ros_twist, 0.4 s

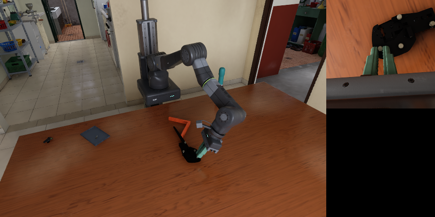R 762 -41 46, -14 -43 -89, -96 27 2, 8. Base. Camera 1305 -374 703, -80 25 -55, 33 94 -4

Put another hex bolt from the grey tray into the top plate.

twist: {linear: {x: -0.003, y: 0.004, z: 0.000}, angular: {x: 0.00, y: 0.00, z: 0.00}}
gripper: {position: 0.000}
cmd_vel: {linear: {x: 0.000, y: 0.000}, angular: {z: 0.000}}
